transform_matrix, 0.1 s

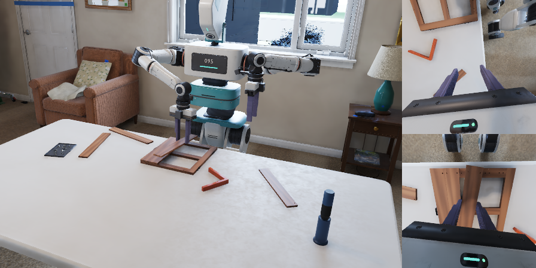R 427 -13 66, 1 0 -100, 14 99 0, 44. L 393 319 234, 0 0 -100, -100 0 0, 68. Base. Camera 1922 715 767, -86 -36 -37, -40 92 3
right matrix: -0.990 0.139 0.012 0.427 0.139 0.990 0.001 -0.013 -0.012 0.003 -1.000 0.066; gripper: 0.044
left matrix: 0.002 -1.000 0.000 0.393 -1.000 -0.002 0.001 0.319 -0.001 0.000 -1.000 0.234; gripper: 0.068
base: 0.000 0.000 0.000

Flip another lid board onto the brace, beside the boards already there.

right matrix: -1.000 0.007 0.011 0.425 0.007 1.000 0.003 -0.013 -0.011 0.003 -1.000 0.054; gripper: 0.031
